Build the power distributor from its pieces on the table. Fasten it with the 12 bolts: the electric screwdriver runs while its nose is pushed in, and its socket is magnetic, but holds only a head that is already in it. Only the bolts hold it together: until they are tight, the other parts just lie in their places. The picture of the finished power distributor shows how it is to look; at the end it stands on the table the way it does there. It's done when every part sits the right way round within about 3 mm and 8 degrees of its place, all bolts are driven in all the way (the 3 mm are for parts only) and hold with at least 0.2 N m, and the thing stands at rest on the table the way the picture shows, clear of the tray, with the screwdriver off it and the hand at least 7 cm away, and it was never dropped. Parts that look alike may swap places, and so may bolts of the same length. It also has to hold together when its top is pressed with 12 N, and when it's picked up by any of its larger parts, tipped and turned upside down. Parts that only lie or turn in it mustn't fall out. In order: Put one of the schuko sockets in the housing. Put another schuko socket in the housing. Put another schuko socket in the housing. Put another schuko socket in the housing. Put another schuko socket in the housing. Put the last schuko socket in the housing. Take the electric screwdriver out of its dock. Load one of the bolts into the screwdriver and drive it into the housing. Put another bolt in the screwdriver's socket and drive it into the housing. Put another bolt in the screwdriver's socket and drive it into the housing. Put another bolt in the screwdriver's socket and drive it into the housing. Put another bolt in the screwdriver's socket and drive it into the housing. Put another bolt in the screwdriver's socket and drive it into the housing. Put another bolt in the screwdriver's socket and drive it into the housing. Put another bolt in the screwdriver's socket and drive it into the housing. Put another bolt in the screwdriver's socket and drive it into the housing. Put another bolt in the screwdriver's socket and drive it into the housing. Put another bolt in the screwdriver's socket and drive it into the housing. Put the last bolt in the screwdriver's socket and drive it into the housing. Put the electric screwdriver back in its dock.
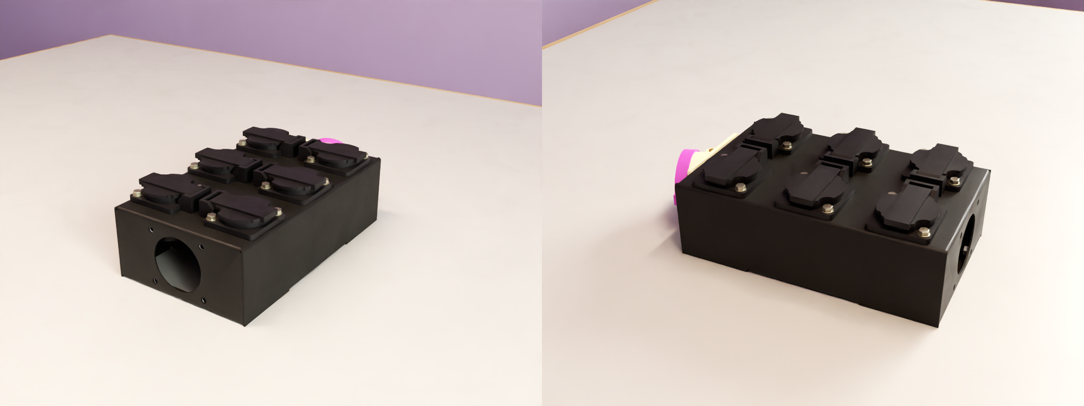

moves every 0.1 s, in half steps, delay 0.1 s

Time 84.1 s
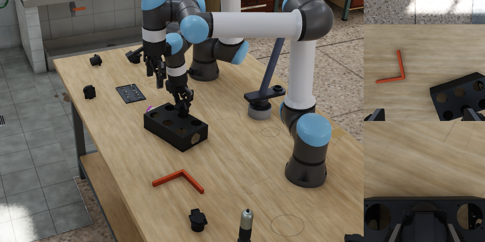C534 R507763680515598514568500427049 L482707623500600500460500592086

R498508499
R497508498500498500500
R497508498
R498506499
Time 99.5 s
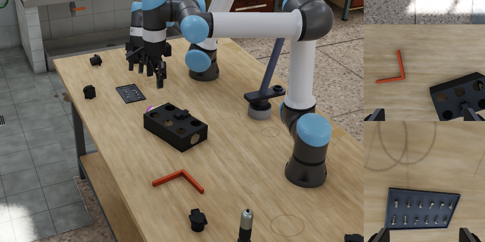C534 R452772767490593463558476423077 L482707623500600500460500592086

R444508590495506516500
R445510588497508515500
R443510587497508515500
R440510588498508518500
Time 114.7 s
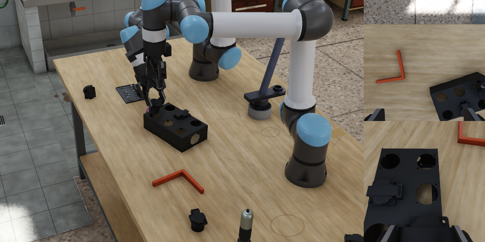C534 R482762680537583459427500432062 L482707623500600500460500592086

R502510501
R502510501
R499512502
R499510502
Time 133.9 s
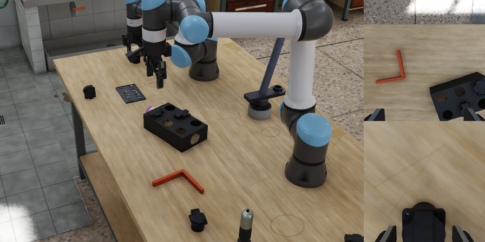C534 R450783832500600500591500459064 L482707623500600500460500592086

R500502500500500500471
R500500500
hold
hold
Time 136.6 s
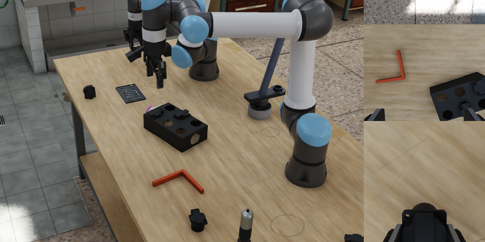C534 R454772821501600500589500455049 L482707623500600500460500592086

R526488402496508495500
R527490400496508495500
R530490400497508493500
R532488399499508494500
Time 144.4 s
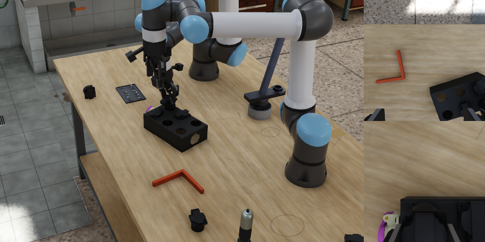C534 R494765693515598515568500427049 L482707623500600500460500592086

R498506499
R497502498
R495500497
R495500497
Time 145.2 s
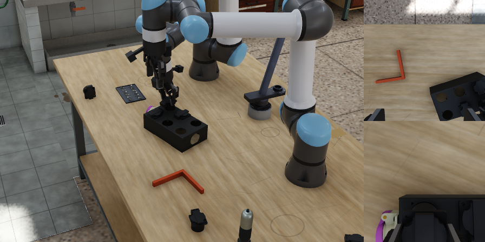C534 R493767693512599511568500427049 L482707623500600500460500592086

R501502503488500514500
R501504503490500512500
R501506503491500511500
R501506503492500509500
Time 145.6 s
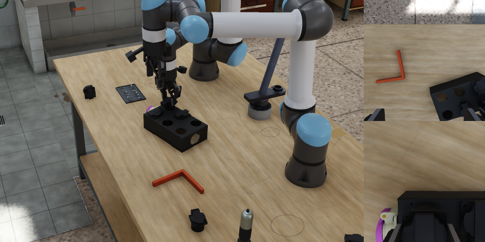C534 R494768694504600504568500427049 L482707623500600500460500592086

R501506503496500507500
R501508503497500505500
R501510503
R501510503
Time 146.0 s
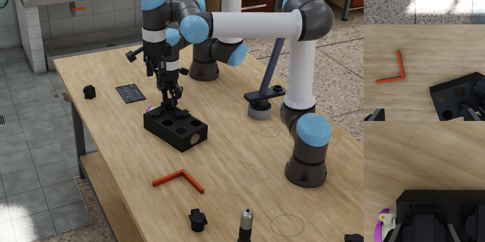C534 R495769694501600501568500426049 L482707623500600500460500592086

R500510500
R500510500
R500510500
R499510502
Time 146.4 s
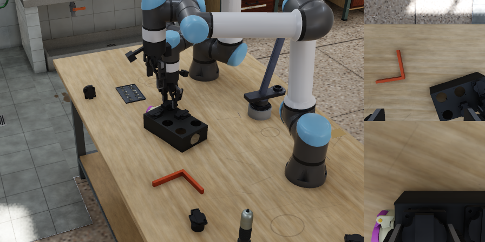C534 R495772694500600501568500426049 L482707623500600500460500592086

R499512502
R500512500
R500510500
R500506500
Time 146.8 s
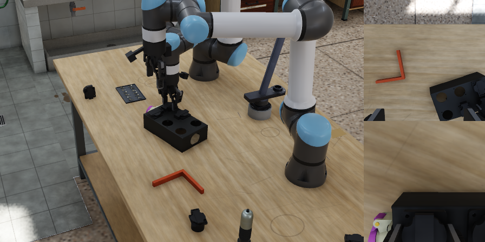C534 R495774694500600501568500426049 L482707623500600500460500592086

R499506502
R499508502
R500500500500500500500
hold
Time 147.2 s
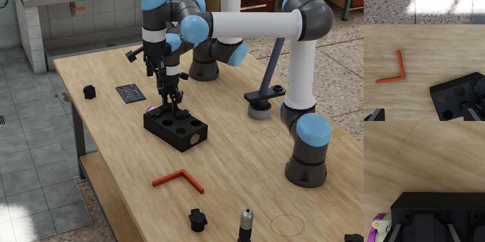C534 R495774694500600500568500426049 L482707623500600500460500592086

hold
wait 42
R500500500500500500514
R500500500500500500509
hold
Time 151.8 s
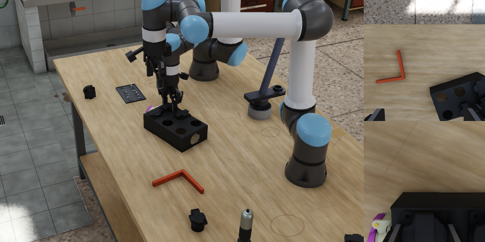C534 R495774694500600500568500426064 L482707623500600500460500592086

hold
hold
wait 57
R500490500
R498472499
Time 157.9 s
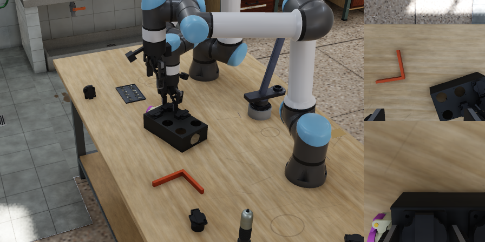C534 R495774694500600500568500426058 L482707623500600500460500592086

R492454502502498501500
R482442505503494502500
R464452515508484505500
R440478525513476509500
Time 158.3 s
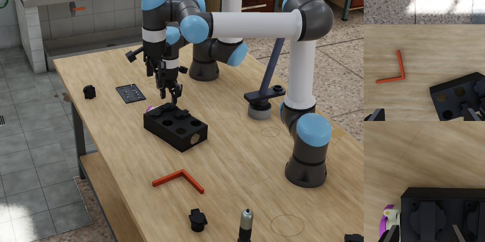C534 R492764695498600502570502429058 L482707623500600500460500592086

R427496531518470509500
R426500533520468510500
R428502534521468509500
R425502535522470507500
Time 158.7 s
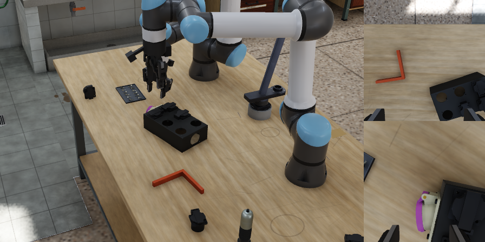C534 R477763702490599513584516448058 L482707623500600500460500592086

R425500534523470505500
R427500536523470505506
R426498533524470504500
R427500531525470502500
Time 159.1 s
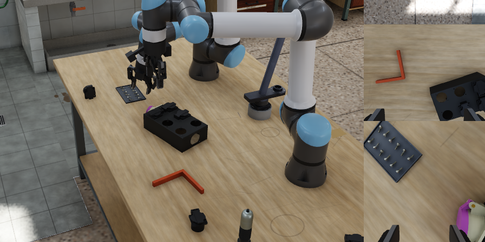C534 R460762709482595525592525471065 L482707623500600500460500592086

R426500533526470500500
R425502535526472500500
R428506534525472498500
R430508531527472496500
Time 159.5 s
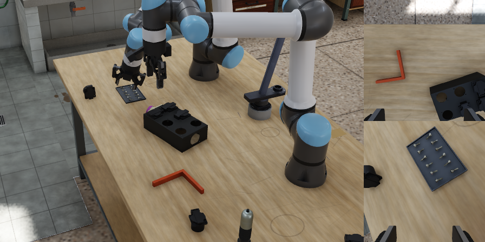C534 R444762716476590538596527497064 L482707623500600500460500592086

R430510531528474494500
R433512530528474494500
R431522532528476494500
R430532531527476491500
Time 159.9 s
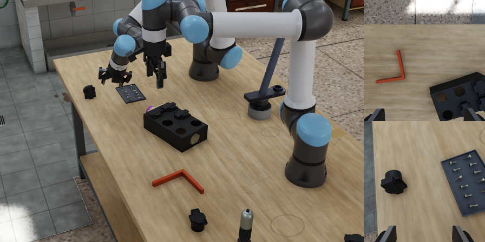C534 R429765723472582550596520521064 L482707623500600500460500592086

R430542531528476490500
R431554532529478488500
R445552526523482491500
R462538518516486494500
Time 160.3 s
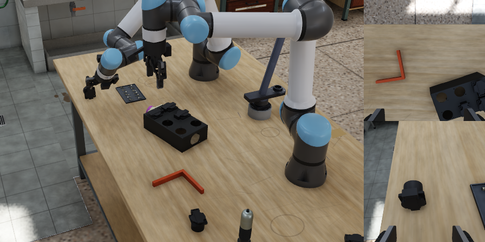C534 R414775730470574561592505539064 L482707623500600500460500592086

R477520509511490498500
R491510503
hold
hold
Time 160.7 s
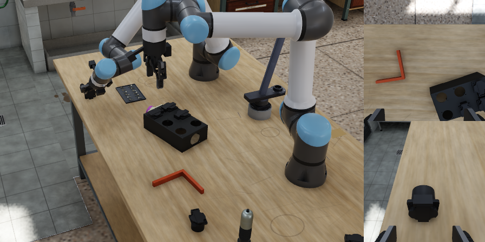C534 R410778732468570564590501544064 L482707623500600500460500592086

hold
hold
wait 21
R497506505
R491518513
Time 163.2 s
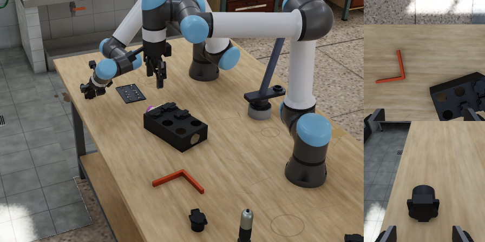C534 R410779732468570564590501544064 L482707623500600500460500592086

R487528523
R485534526501500498500
R486532525
R490524520
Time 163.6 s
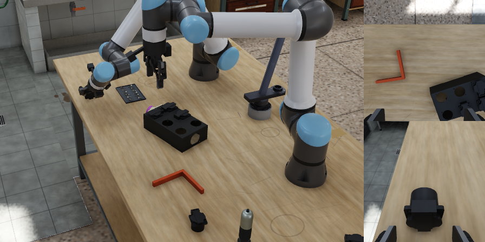C534 R407785737469570564590500544064 L482707623500600500460500592086

R492516516
R495512511
R497506505
R499502502502500501471
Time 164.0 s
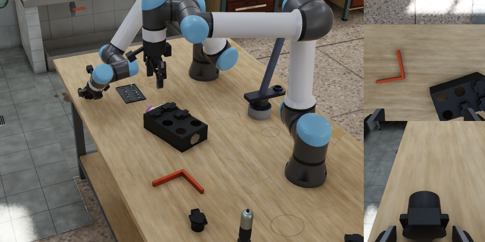C534 R406788740469570564590500544064 L482707623500600500460500592086

hold
hold
hold
hold
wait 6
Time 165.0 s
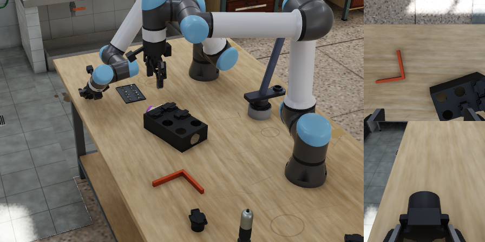C534 R406788740468570564590500544049 L482707623500600500460500592086

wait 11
R500488500
R501470498
R504448493496502502500
R512434489494504506500
R528426475486506510500
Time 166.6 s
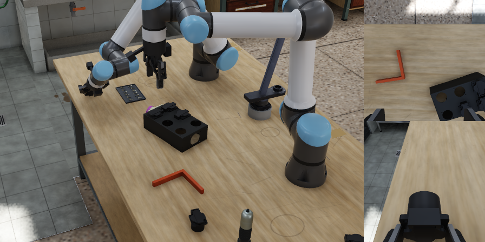C534 R407780739468570563590502543049 L482707623500600500460500592086

R546428459480510516500
R553434451475514520500
R554438450472516520500
R555450452472516517500
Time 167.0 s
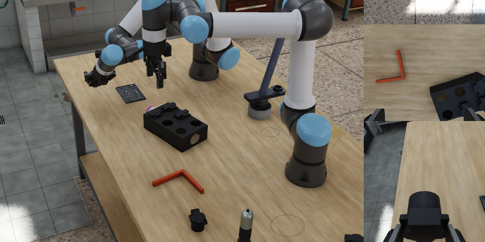C534 R417765730463575554592521534049 L482707623500600500460500592086

R555462452470516516500
R556474451471516515500
R560478448470518514500
R560484448468518512500
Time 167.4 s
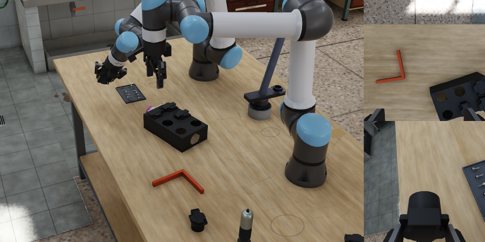C534 R429757719459581542591538517049 L482707623500600500460500592086

R558488447468518512500
R557494449468518508500
R559496450468516508500
R559498450467516507500
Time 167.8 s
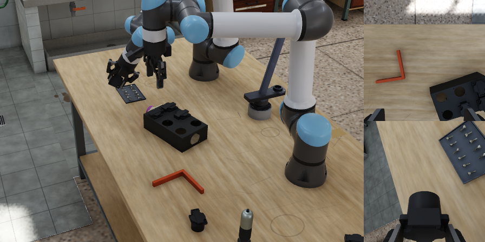C534 R442755708457586528588547494049 L482707623500600500460500592086

R558502452468518505500
R559500450467518503500
R562498450466518501500
R563498448467518500500
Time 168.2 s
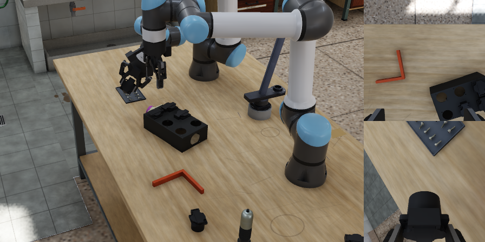C534 R456754697456589512584546470049 L482707623500600500460500592086

R560502448468518498500
R561504447467518495500
R563502443466518494500
R563500443467518493500
